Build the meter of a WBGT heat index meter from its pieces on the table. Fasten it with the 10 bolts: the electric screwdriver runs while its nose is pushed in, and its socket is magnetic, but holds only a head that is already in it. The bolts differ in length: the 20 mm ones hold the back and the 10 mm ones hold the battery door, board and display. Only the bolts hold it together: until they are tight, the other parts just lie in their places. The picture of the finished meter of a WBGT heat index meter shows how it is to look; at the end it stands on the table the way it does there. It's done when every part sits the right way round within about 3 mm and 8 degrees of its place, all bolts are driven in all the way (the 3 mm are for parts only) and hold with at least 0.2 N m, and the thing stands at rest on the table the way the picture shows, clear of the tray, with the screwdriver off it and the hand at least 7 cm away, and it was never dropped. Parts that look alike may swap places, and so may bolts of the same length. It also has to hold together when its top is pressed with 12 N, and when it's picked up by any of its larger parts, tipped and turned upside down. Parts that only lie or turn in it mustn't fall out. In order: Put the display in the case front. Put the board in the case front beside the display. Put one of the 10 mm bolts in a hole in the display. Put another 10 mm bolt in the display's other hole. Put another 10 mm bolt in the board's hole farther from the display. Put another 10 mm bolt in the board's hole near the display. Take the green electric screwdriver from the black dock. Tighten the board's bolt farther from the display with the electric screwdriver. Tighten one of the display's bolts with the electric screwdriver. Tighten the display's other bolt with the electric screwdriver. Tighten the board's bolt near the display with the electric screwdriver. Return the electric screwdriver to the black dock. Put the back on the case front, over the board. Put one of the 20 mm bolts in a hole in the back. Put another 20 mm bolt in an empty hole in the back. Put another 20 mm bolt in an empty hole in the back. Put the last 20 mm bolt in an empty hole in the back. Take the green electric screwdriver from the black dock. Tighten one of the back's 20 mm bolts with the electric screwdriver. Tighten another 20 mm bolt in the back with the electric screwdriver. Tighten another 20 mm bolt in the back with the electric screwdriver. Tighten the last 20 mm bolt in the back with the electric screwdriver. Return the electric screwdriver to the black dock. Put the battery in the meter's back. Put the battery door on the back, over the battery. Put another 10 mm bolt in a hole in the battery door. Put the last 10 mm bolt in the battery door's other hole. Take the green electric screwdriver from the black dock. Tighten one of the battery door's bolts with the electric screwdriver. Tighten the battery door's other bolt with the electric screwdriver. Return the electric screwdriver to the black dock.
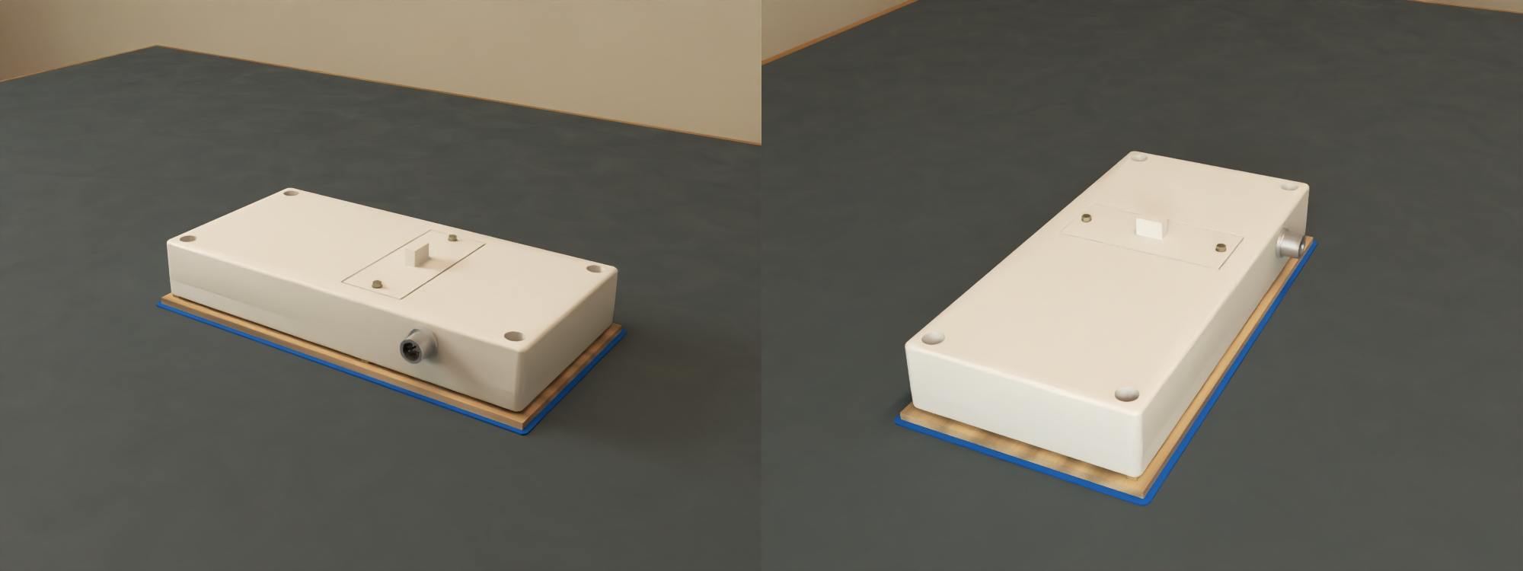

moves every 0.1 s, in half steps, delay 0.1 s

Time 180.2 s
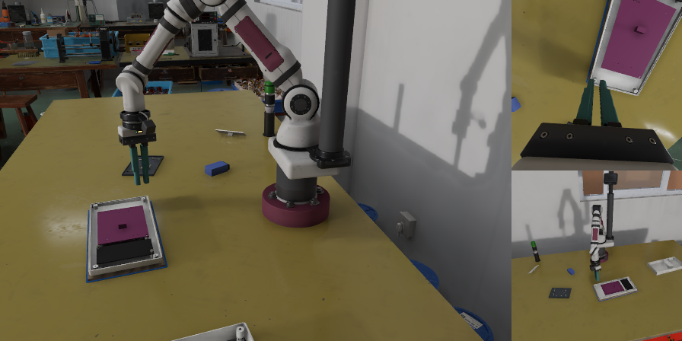C524 R429623496498600495417495444010

R473508589500438508500
R473510589500436508500
R473512589502436510500
R472514591502434510500
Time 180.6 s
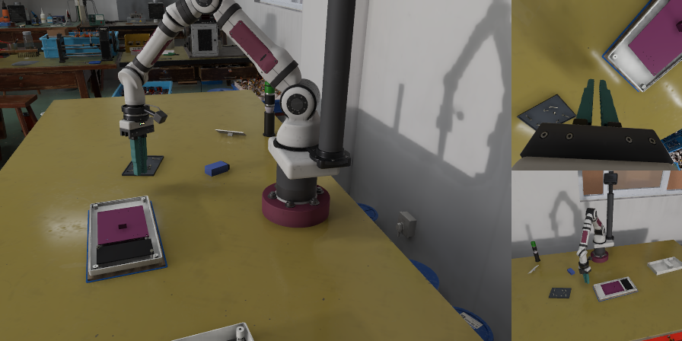C524 R423625515496600492451491414010

R470514592502434510500
R469514593503434511500
R469516593502434513500
R469518596503432514500
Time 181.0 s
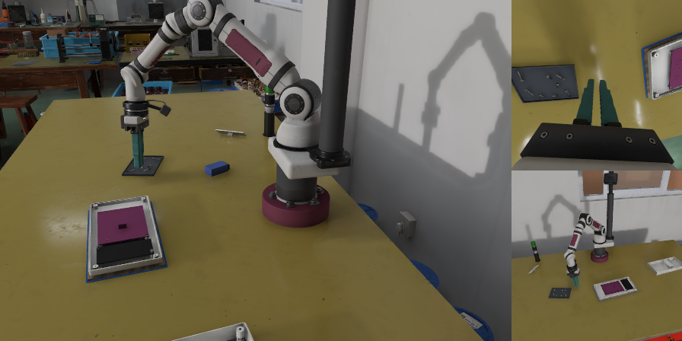C524 R416628534493599489496489401010

R468520598506432514500
R468520601506432514500
R469520596506432514500
R472518588506438514500
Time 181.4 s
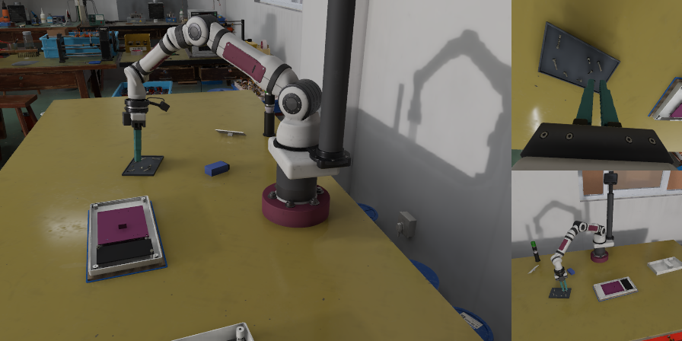C524 R408632554491599487544492411010

R477516573506448514500
R485512549506466511500
R490508526505482507500
R493504510
